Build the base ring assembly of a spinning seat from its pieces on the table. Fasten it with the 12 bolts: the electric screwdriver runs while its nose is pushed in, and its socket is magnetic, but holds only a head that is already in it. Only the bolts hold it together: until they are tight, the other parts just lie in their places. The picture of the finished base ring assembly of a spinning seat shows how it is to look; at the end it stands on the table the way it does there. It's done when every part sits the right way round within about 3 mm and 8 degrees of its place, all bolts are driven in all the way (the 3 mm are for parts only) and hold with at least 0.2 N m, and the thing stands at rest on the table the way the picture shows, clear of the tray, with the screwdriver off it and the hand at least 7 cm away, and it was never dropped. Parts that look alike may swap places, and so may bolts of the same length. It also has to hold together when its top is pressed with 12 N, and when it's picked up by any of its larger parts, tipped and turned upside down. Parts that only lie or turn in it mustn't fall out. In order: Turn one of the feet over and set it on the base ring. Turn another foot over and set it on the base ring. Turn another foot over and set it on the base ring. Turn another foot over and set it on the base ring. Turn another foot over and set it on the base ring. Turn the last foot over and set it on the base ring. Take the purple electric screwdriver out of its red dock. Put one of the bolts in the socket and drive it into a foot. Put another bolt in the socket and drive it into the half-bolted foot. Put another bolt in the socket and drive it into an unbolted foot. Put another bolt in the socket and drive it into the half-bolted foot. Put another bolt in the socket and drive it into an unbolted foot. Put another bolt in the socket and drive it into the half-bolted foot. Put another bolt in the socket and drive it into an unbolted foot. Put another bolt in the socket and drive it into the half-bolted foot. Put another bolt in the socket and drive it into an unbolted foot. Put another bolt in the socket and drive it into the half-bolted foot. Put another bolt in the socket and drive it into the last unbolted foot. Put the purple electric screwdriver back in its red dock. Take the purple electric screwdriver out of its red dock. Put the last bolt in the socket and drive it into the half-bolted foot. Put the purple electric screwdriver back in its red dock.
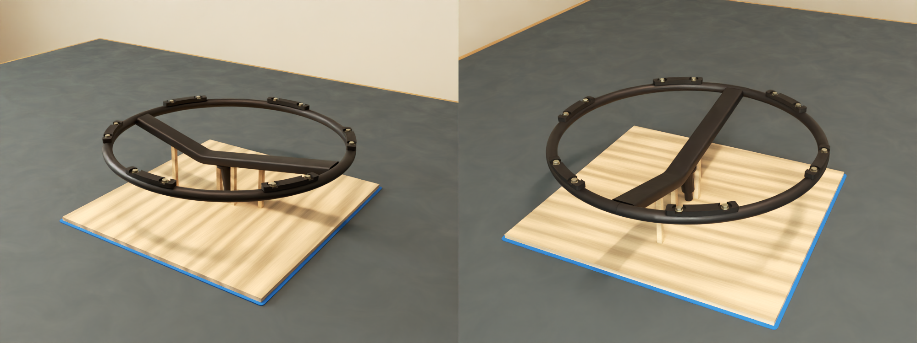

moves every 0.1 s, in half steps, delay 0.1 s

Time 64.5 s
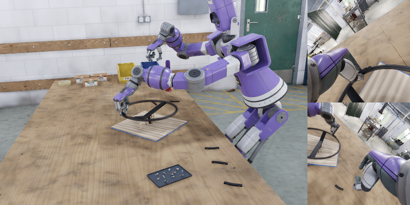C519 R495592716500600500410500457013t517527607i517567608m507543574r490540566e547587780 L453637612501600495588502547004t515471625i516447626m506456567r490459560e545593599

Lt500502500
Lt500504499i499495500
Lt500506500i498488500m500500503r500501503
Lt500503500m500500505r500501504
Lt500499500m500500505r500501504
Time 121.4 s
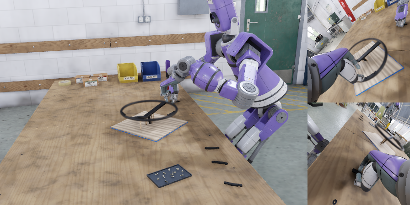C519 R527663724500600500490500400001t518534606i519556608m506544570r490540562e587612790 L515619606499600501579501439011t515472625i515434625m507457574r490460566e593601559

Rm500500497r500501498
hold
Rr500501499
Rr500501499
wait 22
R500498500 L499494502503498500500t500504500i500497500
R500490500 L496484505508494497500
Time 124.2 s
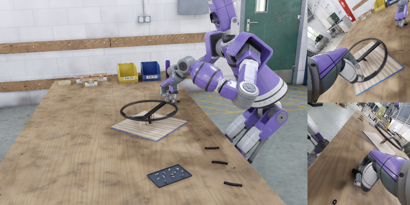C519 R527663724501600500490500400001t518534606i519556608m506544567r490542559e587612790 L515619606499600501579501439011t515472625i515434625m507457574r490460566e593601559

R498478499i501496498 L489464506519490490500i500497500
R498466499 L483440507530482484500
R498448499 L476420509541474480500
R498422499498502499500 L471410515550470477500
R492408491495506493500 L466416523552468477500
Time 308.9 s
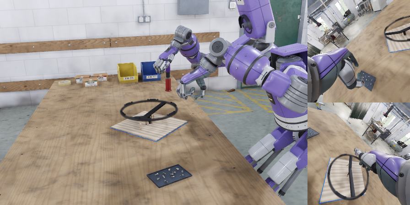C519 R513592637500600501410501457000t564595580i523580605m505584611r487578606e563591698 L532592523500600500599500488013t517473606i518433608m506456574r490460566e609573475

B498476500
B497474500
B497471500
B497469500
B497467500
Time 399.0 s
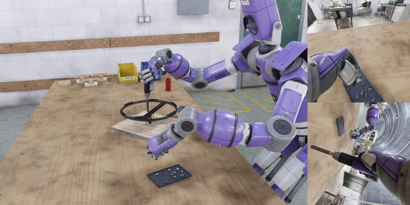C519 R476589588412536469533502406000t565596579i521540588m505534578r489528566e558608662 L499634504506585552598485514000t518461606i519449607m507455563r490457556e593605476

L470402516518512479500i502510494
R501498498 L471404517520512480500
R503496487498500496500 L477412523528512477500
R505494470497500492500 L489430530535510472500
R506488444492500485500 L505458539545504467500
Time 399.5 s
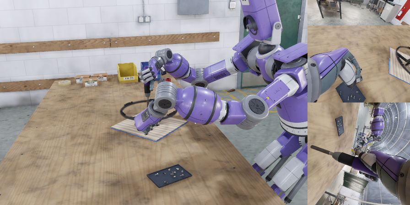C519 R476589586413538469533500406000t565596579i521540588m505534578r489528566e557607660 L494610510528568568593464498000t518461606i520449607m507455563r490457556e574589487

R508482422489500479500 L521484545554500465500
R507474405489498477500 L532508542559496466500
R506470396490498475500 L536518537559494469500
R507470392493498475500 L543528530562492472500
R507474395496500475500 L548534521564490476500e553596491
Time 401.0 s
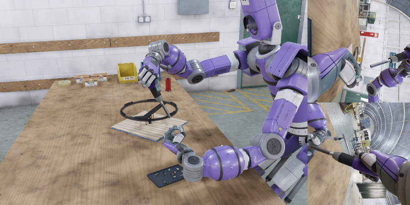C519 R484581522439570464528477407000t565596579i521540588m505534578r489528565e545587611 L517619524521447582576456452000t517460606i519449608m507455563r490457556e598629495

R510514498
hold
hold
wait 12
L500498500
L497492500
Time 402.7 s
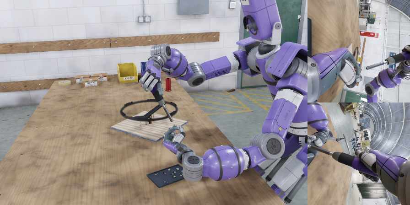C519 R485583521439570464528477407000t565596579i521540588m505534578r489528565e545589611 L517619524521447582576456452000t517460606i519449608m507455563r490457556e598629495

L494488500
L494486500
L494486500
L496486502
L496488502
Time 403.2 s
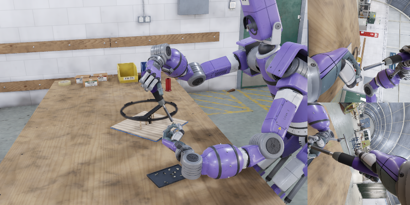C519 R485583521439570464528477407000t565596579i521540588m505534578r489528565e545589611 L516616524521447582576456452000t517460606i519449608m507455563r490457556e596628495

hold
hold
Rm500502490r500503493
Lt503488493
hold
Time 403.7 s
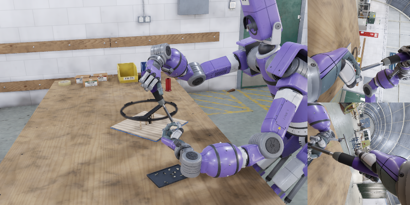C519 R485583521439570464528477407000t565596579i521540588m505533578r489528564e545589611 L516615524521447582576456452000t517460606i519449608m507455563r490457556e596628495

hold
Rr500503493
L500498503
L502498504499496502500
Ri500499491 L502498501495488503500t502488493i502510493
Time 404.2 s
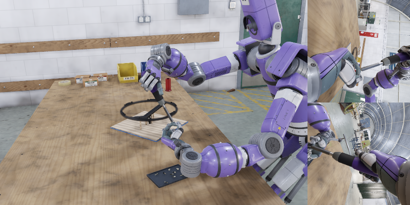C519 R485583521439570464528477407000t565596579i521540588m505533577r489527564e545589611 L516615524521447582576456452000t518460606i519450607m507455563r490457556e596628495

L500498500489480504500
L500498500486474504500e547514483
Rr500503493 L500500500485472502500
L503500500485472502500
Ri501499491 L503500500487474502500
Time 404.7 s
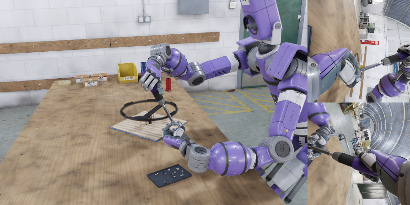C519 R485583521439571464528477407000t565596579i521540587m505533577r489527564e545589611 L515615525505456590585454473000t518459606i520450607m507455563r490457556e608632492

L503500500490480502500
L500500500493486502500
L500500500
hold
hold
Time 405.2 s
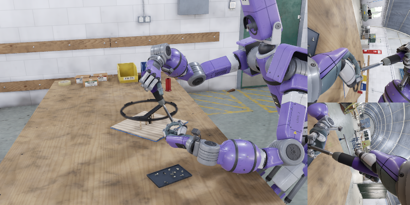C519 R486583521439570464528477407000t565596579i521540587m505533577r489527564e545589611 L515616525494462592588454487000t518459606i520450607m507455563r490457556e613634491

hold
hold
hold
L500498500497504500500
L498496499496512502500
L498496499492518501500t502489494i502510494
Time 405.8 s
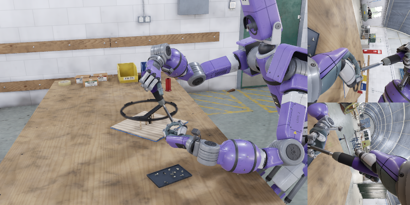C519 R486583521439570464528477407000t565596579i521540587m505533577r489527564e545589611 L515616525496463593588454486000t518459606i520450607m507455563r490457556e612633490

L498496499487520502500
L500496497483516504500t502488493i502511493
L501496496480514504500
L500498497480510504500
L498498499483508504500
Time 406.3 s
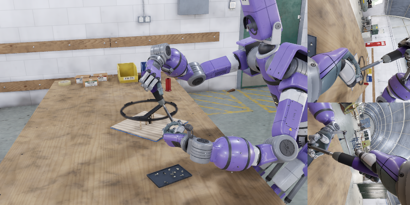C519 R486583521439571464528477407000t565596579i521540587m505533577r489527564e545589611 L515615524510476596586454479000t518459606i520450607m507455563r490457556e605627487

Li502510493
L500500500497502500500
hold
hold
hold
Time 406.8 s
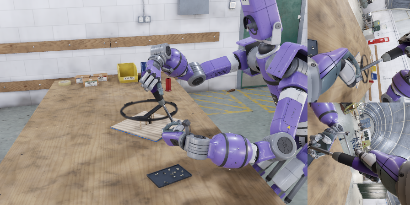C519 R486583521439570464528477407000t565596579i521540587m505533577r489527564e545589611 L515616524513481597586454479000t518459606i520450607m507455563r490457556e603625486

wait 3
Lt501494496i501504496m500500502r500501503
Lt500503499i499495499m500501505r500501506
Lt500507501i498490501m499500506r500502509
Lt500508502m499500506r500502507
Lt500506501i499494501m500500503r500501505
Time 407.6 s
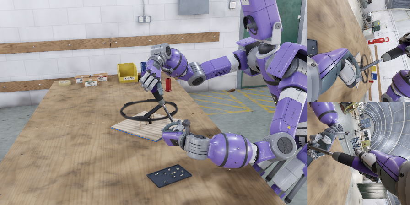C519 R485583521439570464528477407000t565596579i521540587m505533577r489527564e545589611 L515616524513481597586454479000t518461605i519445607m507456568r490459561e603625486

Lt500502500m500500502
Lm500500502
Lm500500502
Lm500500502
Lm500500502
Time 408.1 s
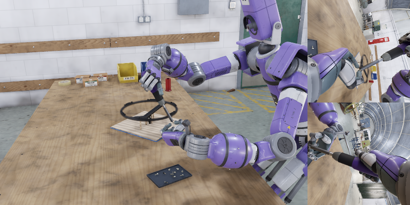C519 R485583521439570464528477407000t565596579i521540587m505533577r489527564e545589611 L515616524513481597586454479004t517467606i518439608m506456574r490460566e603625486

hold
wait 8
R500496500 L500502497
R497492500 L501504493
R493484502 L501506487
R489478504 L500510479
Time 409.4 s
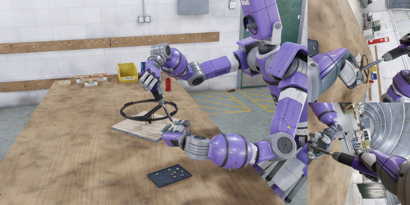C519 R485582522438570464528477407000t565596579i521540587m505533577r489527564e545588611 L515616523513481597586454479004t517467607i518439608m506456574r490460566e603625486

R488476514502500501500e494476510 L500514473496500502500t500501500
R487484533502500504500 L497516473487498502500
R483494559502500510500 L497522473476494503500
R480504583502500515500 L495530472458488506500
R477510599505500518500 L495538469444484506500
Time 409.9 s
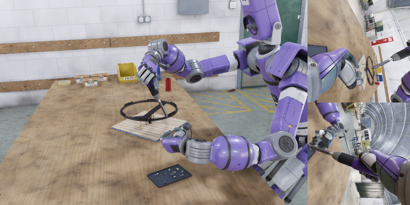C519 R480579533433566465530480407000t565596579i521540587m505533577r489527564e543588620 L514623515509498600588453491005t517467606i518439608m506456574r490460566e604622482

R475510604507500519500 L493542472438482507500
R473508604506500521500 L490546475435482507500
R474510602504500520500 L490546475432482507500
R475512604505500518500 L493546475432480507500
R475510604507500519500r500503493 L494546476432480507500
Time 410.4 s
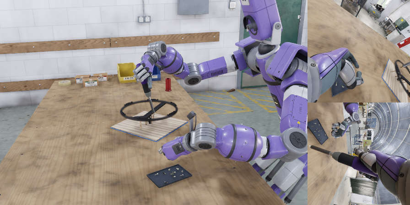C519 R474582557423555467532489406000t565596579i521540587m505533577r489527564e545594635 L512635509494549587589463526005t517468606i518439608m506456574r490460566e610618476

R474510602506500521500 L496546480434482508500
R472510601504500520500 L494548479434482508500
R475514595505500518500 L493552481438484507500
R481518579505500515500 L492556485449486506500
R487528560504500511500 L492556488465490504500
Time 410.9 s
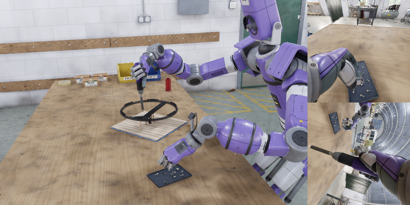C519 R466585584414540469534500406000t565596579i521540587m505533577r489527563e551600654 L509650501478588543584495554005t517468606i518439608m506456574r490460566e613618474

R492536536 L495548493482494503500
R497538513 L498530496
R500530503 L501516498
R502520501
hold
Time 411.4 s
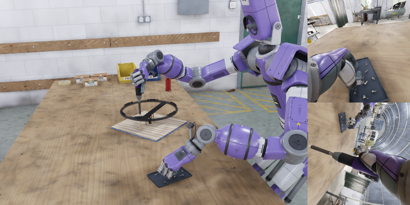C519 R465593589413538469534502406000t565596579i521540587m505533577r489527563e554605657 L509658500476590535583500556005t517468606i518439608m506456574r490460566e614621477

R501502498
hold
hold
hold
hold
hold
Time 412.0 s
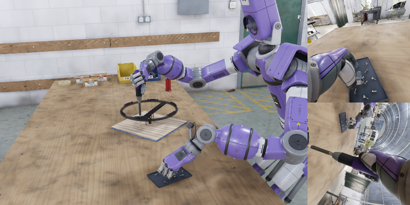C519 R465593589413538470534502406000t565596579i521540587m505533577r489527563e554605657 L509658500476590535583500556005t517468606i518439608m506456574r490460566e614621477

hold
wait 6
R502502501
R500510503
R500514503e506502508
hold
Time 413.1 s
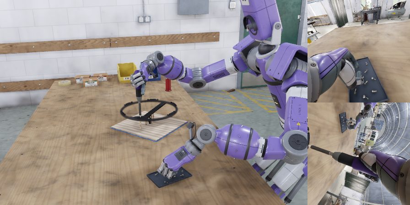C519 R465595589413538470534502406000t565596579i521540587m505533577r489527563e555606658 L509657500476590535583500556005t517468606i518439608m506456574r490460566e614621477

R502502501
R503502500
R502502501
R502504501
hold
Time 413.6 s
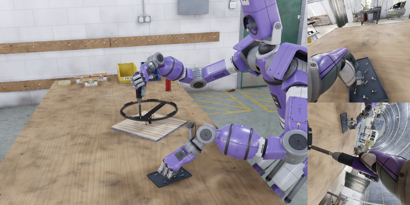C519 R466596589413538470534502406000t565596579i521540587m505533577r489527563e555606658 L509657500476590535583500556005t517468606i518439608m506456574r490460566e614621477

hold
hold
Rr500503493
R500504500
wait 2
R499502502
R499500502
R499500502
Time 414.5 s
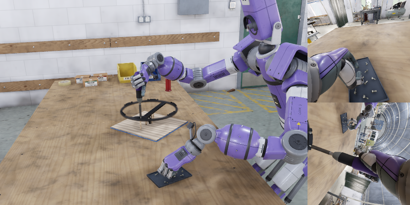C519 R466596590413539470534502406000t565596579i521540587m505533577r489527563e555606658 L509657500476590535583500556005t517468606i518439608m506456574r490460566e614621477

R499500502m500502490
R497500503
hold
R496500502i500499492
hold
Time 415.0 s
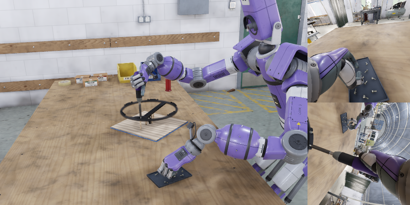C519 R465596590413539470534501406000t565596579i521540587m505533576r489527563e555605658 L509657500476590535583500556005t517468606i518439608m506456574r490460566e614621477

R500500500
R504500498
R504500498
R503500497
hold
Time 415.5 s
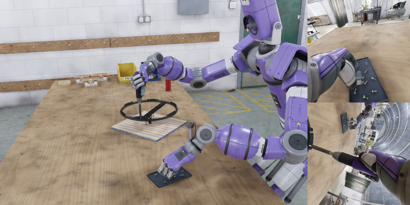C519 R465596590413539470533502406000t565596579i521539587m505532576r489527563e555606658 L509657500476590535583500556005t517468606i518439608m506456574r490460566e614621477

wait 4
R500498500
R502496501500500500500
R502494501
hold
hold
R497496500
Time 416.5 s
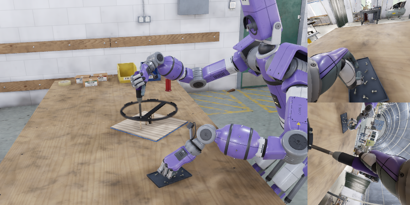C519 R466595590413538470534502406000t565596579i521539587m505532576r489527563e555605658 L509657500476590535583500556005t517468606i518439608m506456574r490460566e614621477

R497498500
hold
R501502498
hold
R500502500
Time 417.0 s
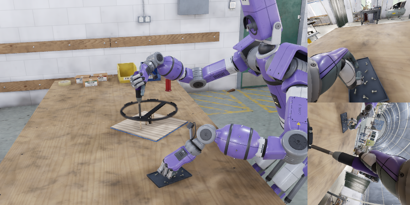C519 R465596590413538470534502406000t565596579i521539587m505532576r489527563e555606658 L509657500476590535583500556005t517468606i518439608m506456574r490460566e614621477

R500502500
hold
hold
hold
hold
hold
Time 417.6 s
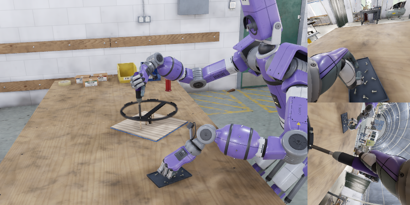C519 R465596590413538470534502406000t565596579i521539587m505532576r489527563e555606658 L509657500476590535583500556005t517468606i518439608m506456574r490460566e614621477

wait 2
R502500501
hold
R502502501
R500502500
R499506502
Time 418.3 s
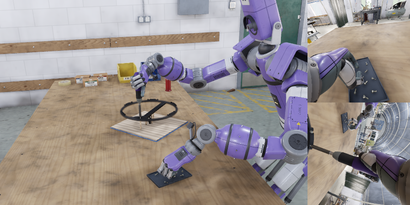C519 R465597590413538470534502406000t565596579i521539587m505532576r489527563e555606658 L509657500476590535583500556005t517468606i518439608m506456574r490460566e614621477

R497510500
R498512499
R498514499
R498514499
hold
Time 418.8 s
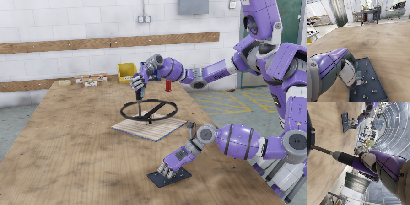C519 R465598590413539470534502406000t565596579i521539587m505532576r489527563e555606658 L509657500476590535583500556005t517468606i518439608m506456574r490460566e614621477

hold
Rr500504493
hold
R497510500
hold
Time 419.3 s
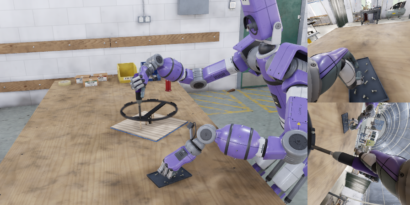C519 R465598589413539470534502406000t565596579i521539587m505532576r489527563e555606658 L509657500476590535583500556005t517468606i518439608m506456574r490460566e614621477

hold
R498510499
hold
hold
hold
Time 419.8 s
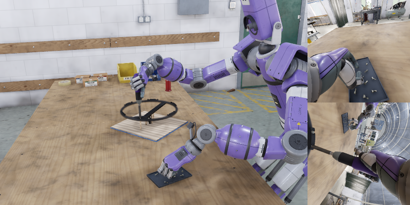C519 R465598589413539470534502406000t565596579i521539587m505532576r489527563e555606657 L509657500476590535583500556005t517468606i518439608m506456574r490460566e614621477

hold
hold
hold
R500512500
hold
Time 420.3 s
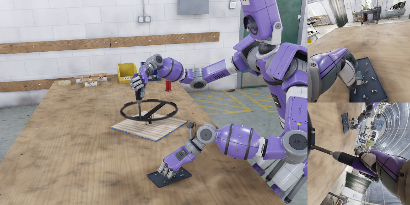C519 R465598589413539470534502406000t565596579i521539587m505532576r489527562e555606657 L509657500476590535583500556005t517468606i518439608m506456574r490460566e614621477

hold
hold
hold
hold
hold
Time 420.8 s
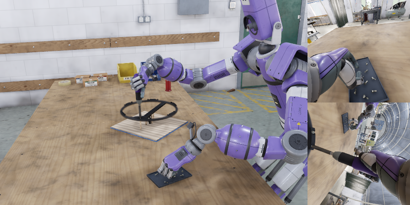C519 R465598589413539470534502406000t565596579i521539587m505532576r489527562e555606657 L509657500476590535583500556005t517468606i518439608m506456574r490460566e614621477

hold
R498510499502500501500
R497510495506500500500
R495510490507500498500
R496510489507500498500
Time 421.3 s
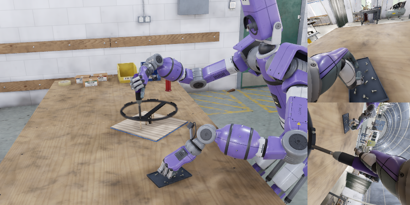C519 R464598588413540471534505406000t565596579i521539587m505532576r489527562e554605657 L509657500476590535583500556005t517468606i518439608m506456574r490460566e614621477

R498510490507500498500
R498510490508500499500
R498510490507500498500
R497510492507500498500
R497510495
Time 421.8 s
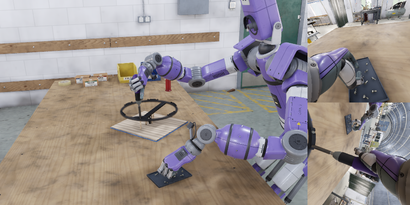C519 R464599586414543473534510406000t565596579i521539587m505532576r489526562e552603655 L509657500476590535583500556005t517468606i518439608m506456574r490460566e614621477

R497510495506500500500
R498510496
R498510496504500498500
R497510500
R499508504499500502500
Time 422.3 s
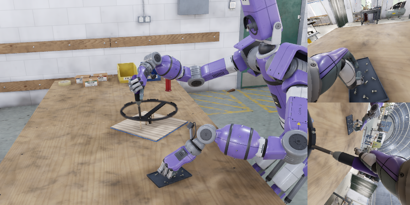C519 R463600585415545475534512407000t565596579i521539587m505532576r489526562e551602653 L509657500476590535583500556005t517468606i518439608m506456574r490460566e614621477

R502506510493500502500
R502506515489500504500
R504506517489500504500
R504506517489502504500
R504508514489500504500
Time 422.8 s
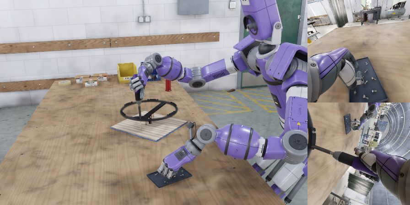C519 R464599588413541471534505406000t565596579i521539587m505532576r489526562e554605656 L509657500476590535583500556005t517468606i518439608m506456574r490460566e614621477

R502508510492500503500
R502508507496500502500
hold
hold
hold
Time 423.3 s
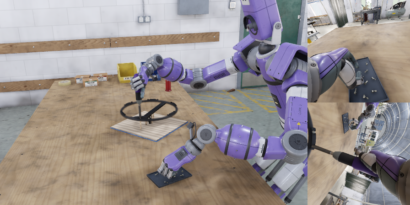C519 R465598590413539470534502406000t565596579i521539587m505532576r489526562e555606658 L509657500476590535583500556005t517468606i518439608m506456574r490460566e614621477

hold
hold
R497512500
hold
R499512502
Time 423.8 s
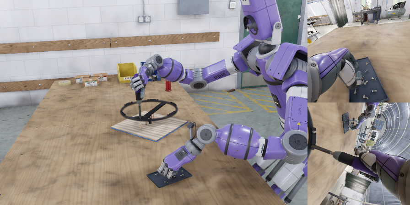C519 R464599590413539470534502406000t565596579i521539586m505532576r489526562e555607657 L509657500476590535583500556005t517468606i518439608m506456574r490460566e614621477

R500512500
hold
hold
hold
hold
